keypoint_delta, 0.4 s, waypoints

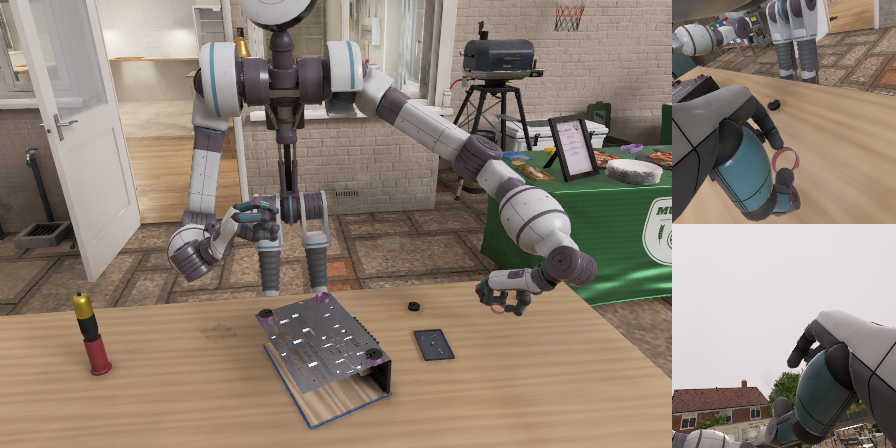R -136 423 943, 99 0 13, 6 -87 -49, 29, tips 24 24 133, 25 92 135, 9 54 92. L 434 714 994, -4 98 21, 90 13 -42, 16, tips 24 -32 134, 26 -82 136, 9 -55 78. Base. Camera 782, 0 42 91, 100 1 0

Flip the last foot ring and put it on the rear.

R500499500500505503500497498t500500500i500500500m500500500 L399444463430473570455468540t499498498i501507497m500500500 B500500500
